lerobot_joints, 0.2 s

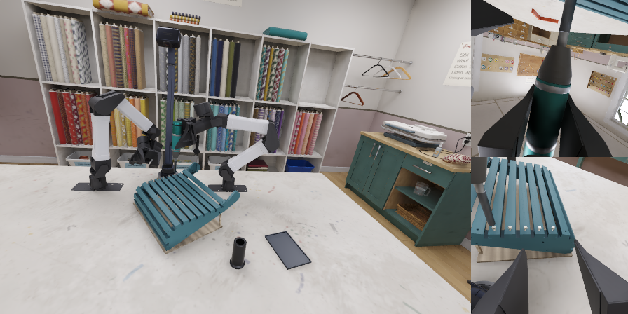R joints 127 6 129 83 149 -71, 87 -61 144, 88 26 -41, 42 -82 38, 62. L joints 106 -49 137 22 140 18, 116 44 238, 58 -78 -22, 80 60 -3, 37. Camera 990 135 556, -91 18 -37, 15 98 11
{"right_j1.pos": 127.5, "right_j2.pos": 6.3, "right_j3.pos": 129.2, "right_j4.pos": 83.2, "right_j5.pos": 148.6, "right_j6.pos": -71.4, "right_grip.pos": 83, "left_j1.pos": 105.5, "left_j2.pos": -48.7, "left_j3.pos": 137.4, "left_j4.pos": 21.7, "left_j5.pos": 140.3, "left_j6.pos": 17.8, "left_grip.pos": 50}

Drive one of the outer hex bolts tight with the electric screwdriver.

{"right_j1.pos": 127.5, "right_j2.pos": 6.3, "right_j3.pos": 129.2, "right_j4.pos": 83.2, "right_j5.pos": 148.6, "right_j6.pos": -71.4, "right_grip.pos": 82, "left_j1.pos": 105.5, "left_j2.pos": -48.0, "left_j3.pos": 137.4, "left_j4.pos": 21.7, "left_j5.pos": 140.5, "left_j6.pos": 17.8, "left_grip.pos": 37}
